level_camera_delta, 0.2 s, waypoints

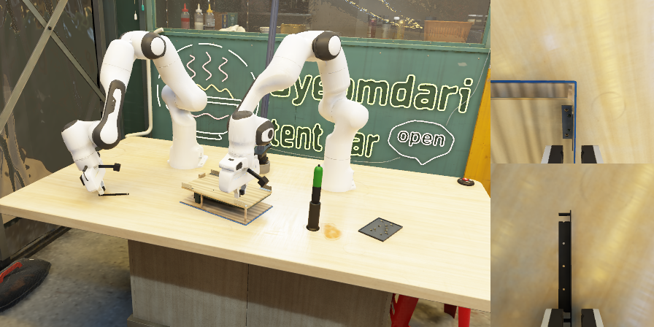R -548 688 1528, 34 94 5, 15 -1 -99, 16. L 2 600 1342, 0 100 0, -55 1 -83, 16. Camera 717, 1 34 94, 100 -3 0

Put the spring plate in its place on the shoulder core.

R503510501501499500500 L499497500500501500500
